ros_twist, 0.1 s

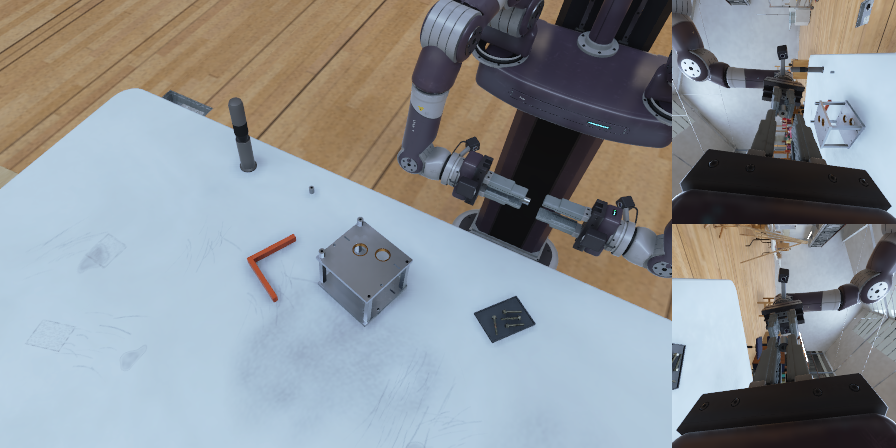R 383 -12 1044, 1 100 -1, -17 1 98, 14. L 382 46 1042, 1 -100 0, 18 0 -98, 25. Base. Camera 1122 -1 1863, -50 -29 -81, -50 87 0

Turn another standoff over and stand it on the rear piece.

right_twist: {linear: {x: 0.001, y: -0.009, z: 0.000}, angular: {x: 0.00, y: 0.00, z: 0.00}}
right_gripper: {position: 0.008}
left_twist: {linear: {x: 0.001, y: -0.009, z: 0.000}, angular: {x: 0.00, y: 0.00, z: 0.00}}
left_gripper: {position: 0.025}
cmd_vel: {linear: {x: 0.118, y: -0.139}, angular: {z: 0.00}}
